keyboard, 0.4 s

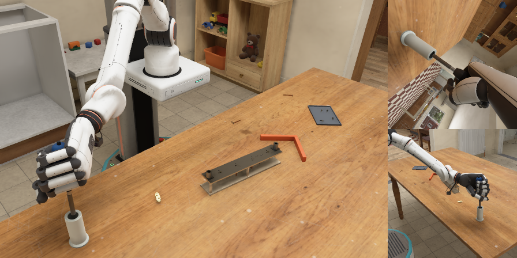R -353 512 544, -82 15 -56, 58 15 -80, 0, tips 49 91 146, 29 57 91, 8 54 94, -13 49 88, -30 47 85. Base. Camera 717, 1 55 84, 100 -1 0

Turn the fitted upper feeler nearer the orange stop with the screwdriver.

> d1 r19 index 0 1 1 little 1 0 -1
